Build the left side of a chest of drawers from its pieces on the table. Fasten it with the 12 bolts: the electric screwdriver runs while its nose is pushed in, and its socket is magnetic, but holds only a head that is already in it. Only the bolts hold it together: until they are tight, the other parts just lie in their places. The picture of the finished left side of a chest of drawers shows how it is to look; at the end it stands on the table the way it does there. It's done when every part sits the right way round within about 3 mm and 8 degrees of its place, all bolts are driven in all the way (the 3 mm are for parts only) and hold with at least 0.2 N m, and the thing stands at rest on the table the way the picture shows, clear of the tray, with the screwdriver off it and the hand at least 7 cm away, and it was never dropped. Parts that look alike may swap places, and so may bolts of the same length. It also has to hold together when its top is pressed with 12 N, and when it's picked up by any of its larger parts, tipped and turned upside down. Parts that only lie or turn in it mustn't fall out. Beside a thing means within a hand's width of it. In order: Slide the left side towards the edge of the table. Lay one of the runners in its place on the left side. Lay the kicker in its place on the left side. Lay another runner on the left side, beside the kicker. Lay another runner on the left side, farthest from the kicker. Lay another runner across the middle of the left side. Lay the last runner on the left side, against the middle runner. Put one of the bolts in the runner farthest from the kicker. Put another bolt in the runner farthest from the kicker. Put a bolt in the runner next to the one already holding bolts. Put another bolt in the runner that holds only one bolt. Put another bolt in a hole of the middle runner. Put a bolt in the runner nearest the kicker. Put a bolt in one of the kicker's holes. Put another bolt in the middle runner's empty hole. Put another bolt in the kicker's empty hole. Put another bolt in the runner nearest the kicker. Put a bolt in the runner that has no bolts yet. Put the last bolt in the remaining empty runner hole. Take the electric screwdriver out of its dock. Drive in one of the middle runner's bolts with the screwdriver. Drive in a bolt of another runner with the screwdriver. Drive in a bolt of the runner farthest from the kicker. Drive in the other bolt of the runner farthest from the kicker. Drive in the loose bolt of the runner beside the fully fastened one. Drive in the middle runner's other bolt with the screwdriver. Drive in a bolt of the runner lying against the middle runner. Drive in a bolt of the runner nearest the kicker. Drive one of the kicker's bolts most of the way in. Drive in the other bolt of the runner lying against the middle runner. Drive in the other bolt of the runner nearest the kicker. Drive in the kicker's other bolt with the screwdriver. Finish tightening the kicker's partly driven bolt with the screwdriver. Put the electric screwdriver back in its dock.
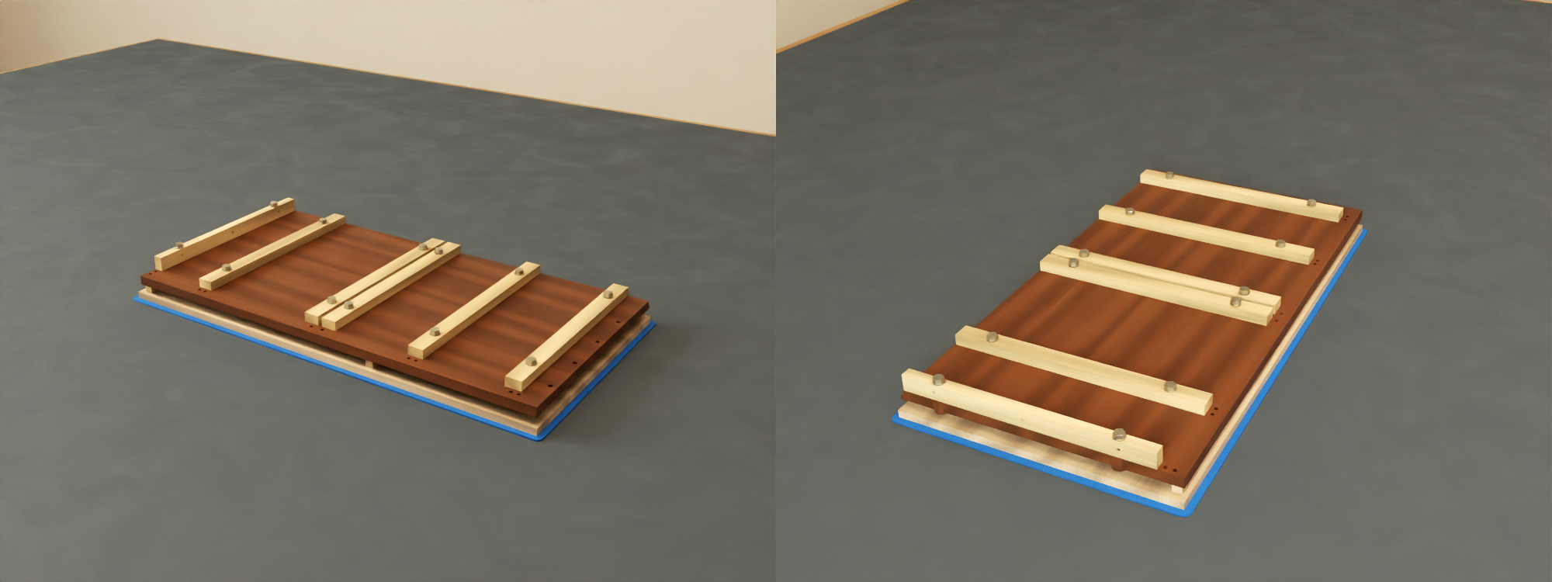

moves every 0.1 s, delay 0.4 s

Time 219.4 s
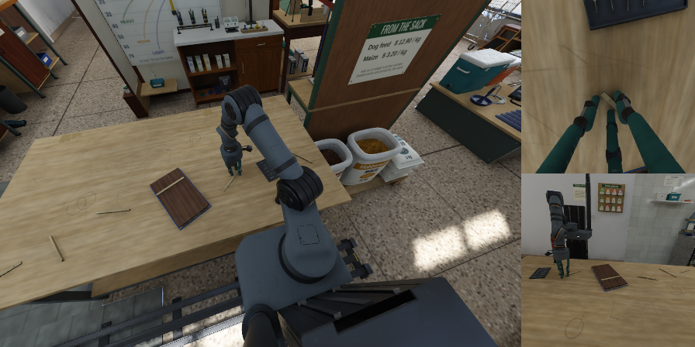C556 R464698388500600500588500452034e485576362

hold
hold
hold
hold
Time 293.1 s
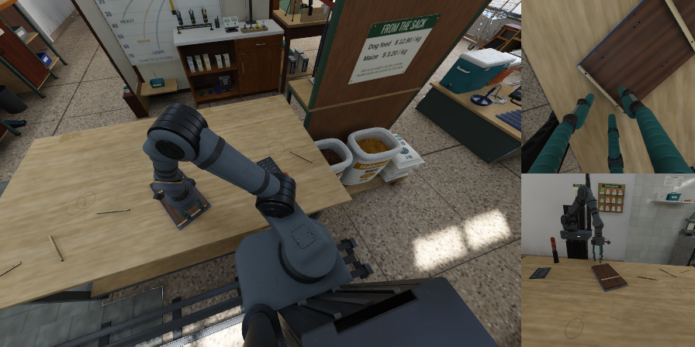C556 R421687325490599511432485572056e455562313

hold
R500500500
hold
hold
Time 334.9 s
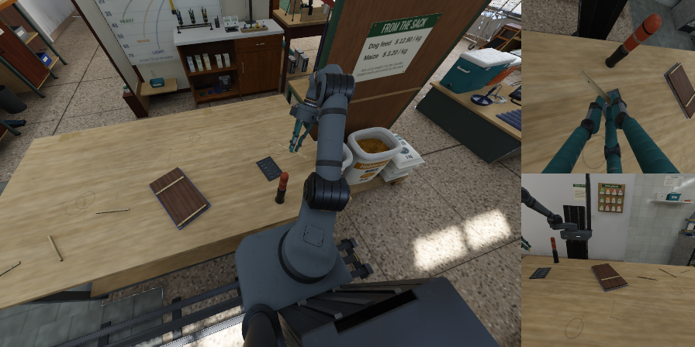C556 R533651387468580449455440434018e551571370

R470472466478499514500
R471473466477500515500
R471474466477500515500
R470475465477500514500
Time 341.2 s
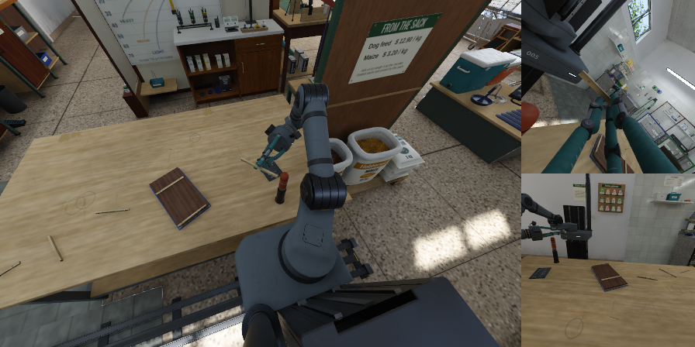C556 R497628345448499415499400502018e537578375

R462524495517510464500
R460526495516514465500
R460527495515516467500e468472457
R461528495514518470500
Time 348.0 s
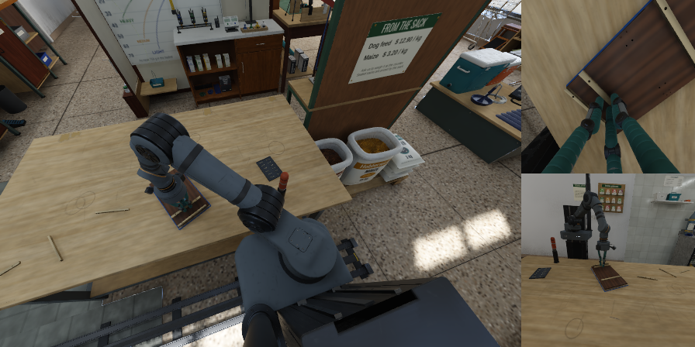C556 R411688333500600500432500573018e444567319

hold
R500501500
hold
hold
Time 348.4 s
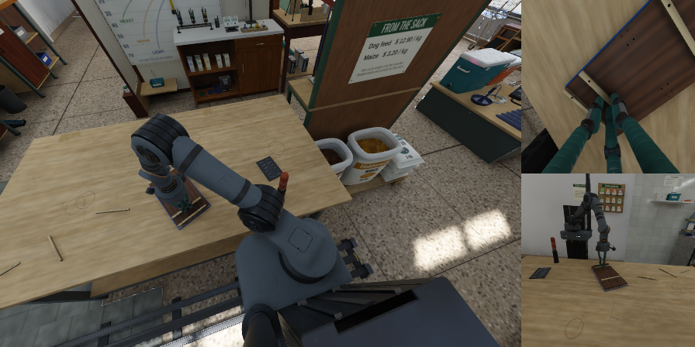C556 R411691333500600499431500573018e443569320

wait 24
R500502500
R500504500
R500505500
R500504500
R500500500
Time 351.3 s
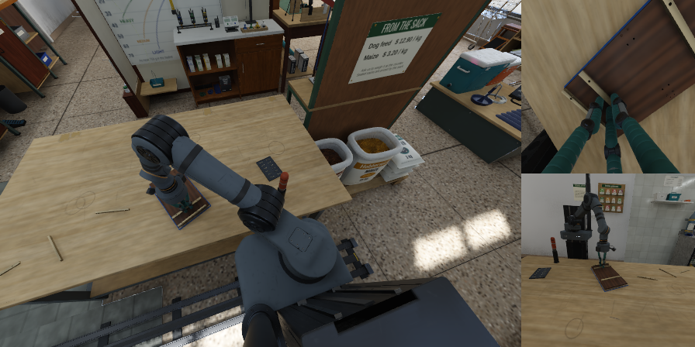C556 R411691333500600499432500573018e443570320

hold
hold
hold
hold
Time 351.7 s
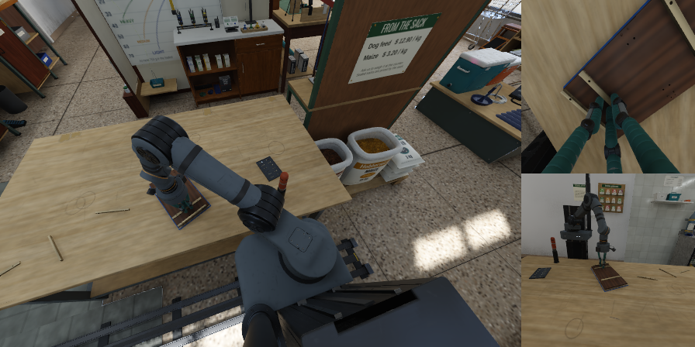C556 R411692333500600500432500573018e443570320

hold
hold
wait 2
R500500500500500500515
R500500500500500500509
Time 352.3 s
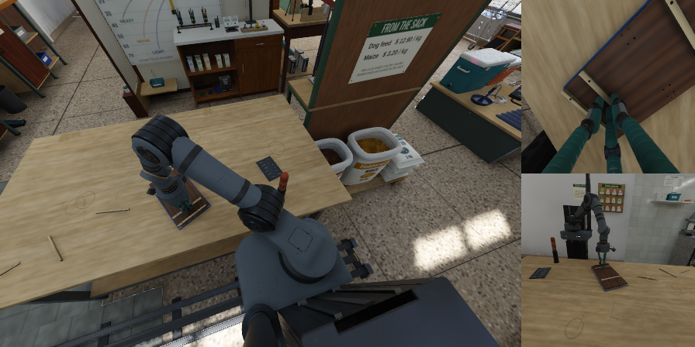C556 R411692333500600499432500573018e443570320

hold
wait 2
R500496500
R500492500
R501489500
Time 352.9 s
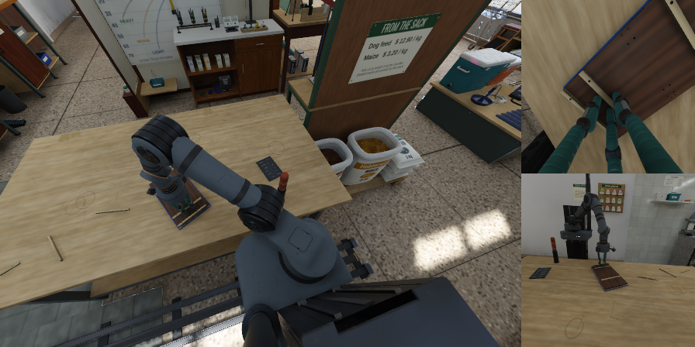C556 R411692333500600499432500573027e443570320

R503488501500500500529
R508485504
R512483508
R515482510500500499500
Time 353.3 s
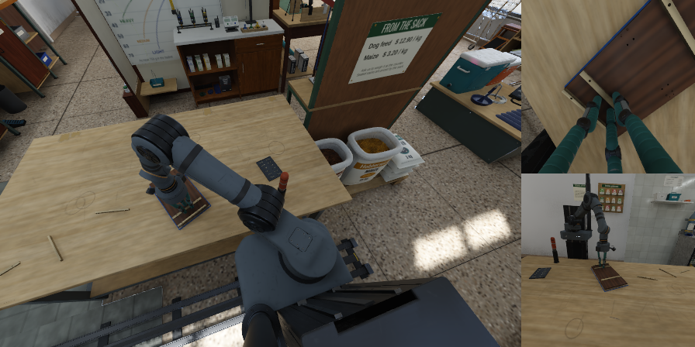C556 R411689333500600500432500573027e444568320

R515482510
R512486508
R509491506
R505496504
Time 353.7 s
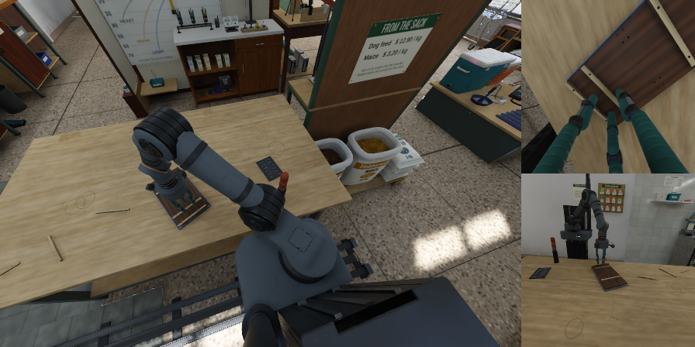C556 R416682335500600500431500573057e450562320

hold
R500500500
hold
hold
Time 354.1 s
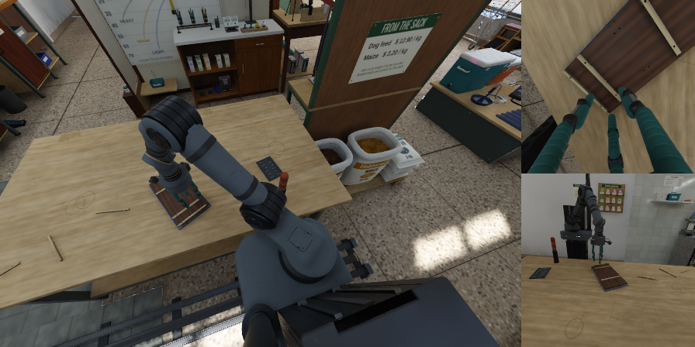C556 R420677338500600500432500573056e454559322

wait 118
B500504500
B500513500
B500526500
B500538500
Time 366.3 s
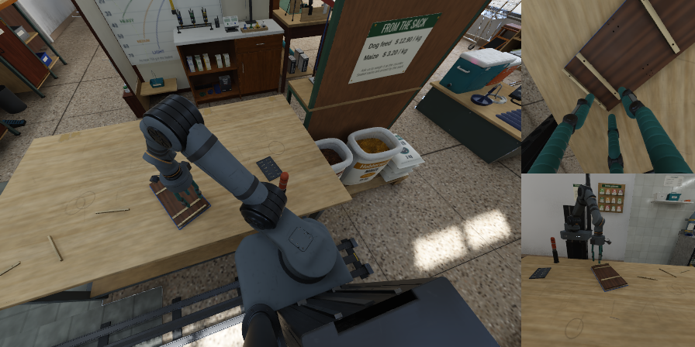C556 R420677338500600500432500573056e454559322

B499549500
B499556500
B500562500
B500565500
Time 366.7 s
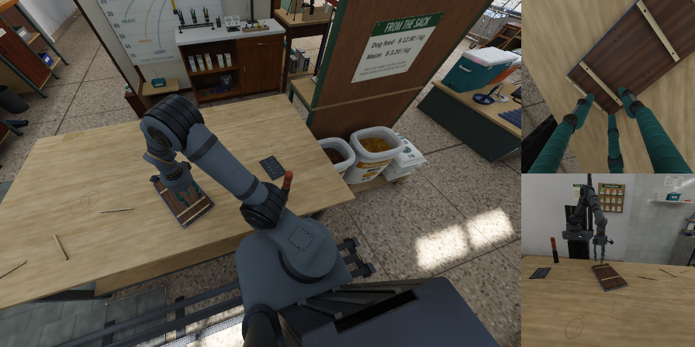C556 R420677338500600500432500573056e454559321

B499565500
B499563500
B500560500
B500553500
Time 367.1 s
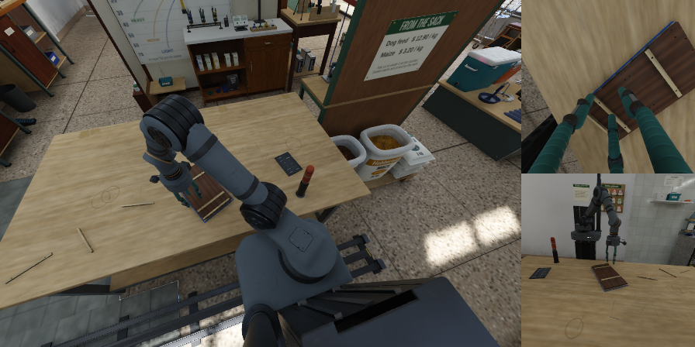C556 R420677338500600500432500573056e458559322

B499545500
B500534500
B500522500
B500510500
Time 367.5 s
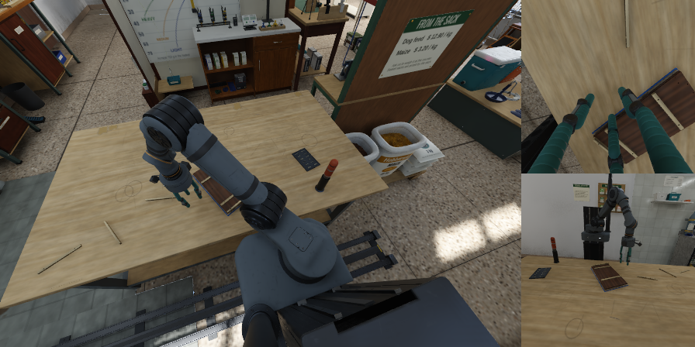C556 R420678338501600500432501573056e457559322

hold
hold
hold
hold
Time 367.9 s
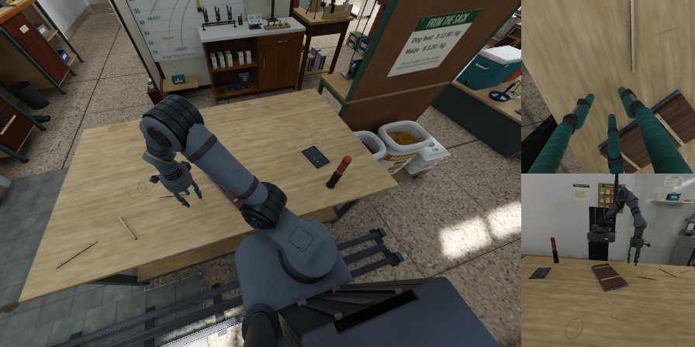C556 R420677338501600500432501573056e455559322

hold
hold
hold
hold
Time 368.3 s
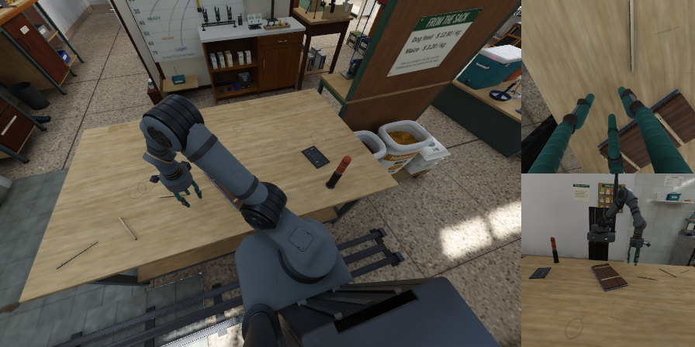C556 R420677338500600500432500573056e455559322

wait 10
R500499500500500500478
R498493500
R493487502500502500500
R482489508500510500500
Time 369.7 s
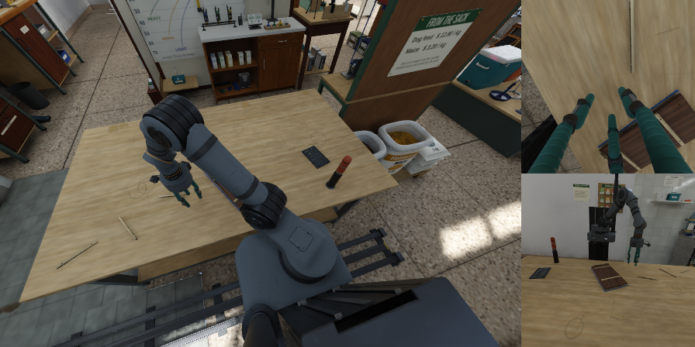C556 R420677338500600500432500573056e454559322

R471495514500520500500
R463504518500527500500
R460510518501530500500
R462513517501528500500
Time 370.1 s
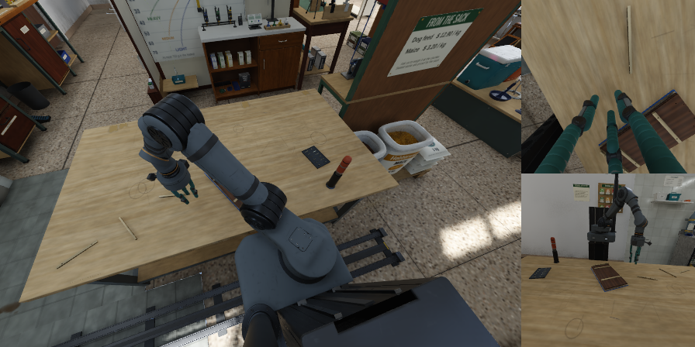C556 R414673341500600500439500580034e454559321

R466513516501525501500
R475513513501517501500
R484512508501508501500
R492507503
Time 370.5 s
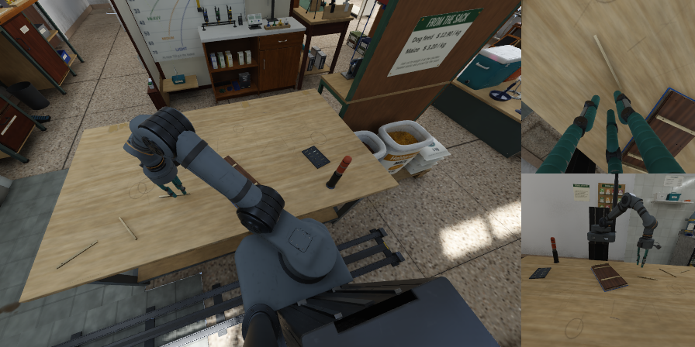C556 R399677348501600499477501597034e444571324

R497502501501501502500
hold
hold
hold
